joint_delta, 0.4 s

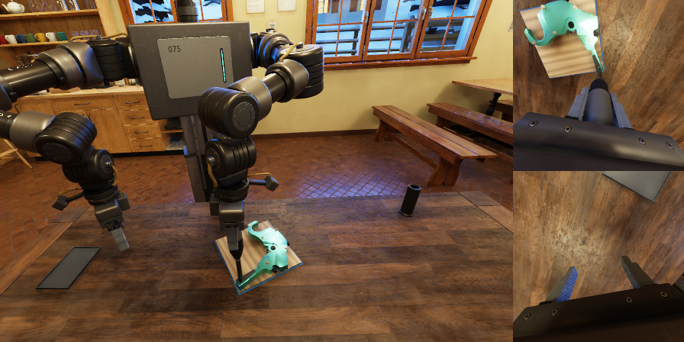R joints 82 47 -108 124 -73 -18 60, 389 -299 143, 0 0 -100, -97 -26 0, 80. L joints 85 -6 -99 61 -78 2 52, 554 -27 187, -2 -7 -100, 97 -26 0, 35. Torso joints 822. Base. Camera 938 -85 572, -83 26 -49, 33 94 -5

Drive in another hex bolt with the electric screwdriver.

R500500500498500502498500 L495499497496507497496465 B500500500
